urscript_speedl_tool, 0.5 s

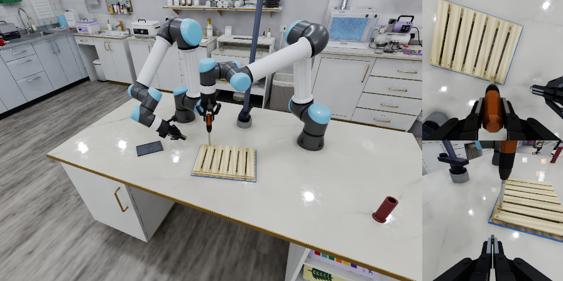R -183 721 998, 77 63 9, 12 0 -99, 2. L -28 592 989, -1 100 -1, -99 -1 -12, 29. Camera 805, -2 60 80, 100 3 0

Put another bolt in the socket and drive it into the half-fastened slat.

speedl(in_tool([0.000, 0.000, 0.000, 0.00, 0.00, 0.00]), a=5) # right
rq_move(255) # right
speedl(in_tool([-0.006, 0.003, -0.039, -0.10, 0.00, 0.00]), a=5) # left
rq_move(225) # left
